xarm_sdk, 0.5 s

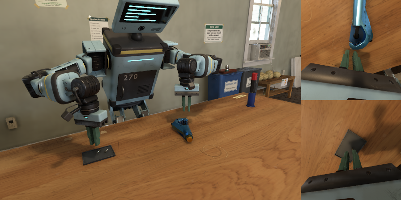R 518 -369 819, 1 0 -100, -75 -66 -1, 12. L 497 79 847, 0 1 -100, -64 -77 -1, 12. Base. Camera 1115 -438 1143, -85 44 -29, 47 88 -5
right.set_servo_cartesian([518.0, -369.3, 819.1, -179.5, -0.2, -48.6])
right.set_gripper_position(90)
left.set_servo_cartesian([496.9, 79.3, 847.4, -179.5, 0.2, -39.8])
left.set_gripper_position(92)
base.move(0.0, 0.0, 0.0)

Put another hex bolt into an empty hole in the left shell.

right.set_servo_cartesian([517.3, -368.6, 816.1, -179.5, -0.2, -48.6])
left.set_servo_cartesian([496.7, 79.0, 851.5, -179.5, 0.2, -39.8])
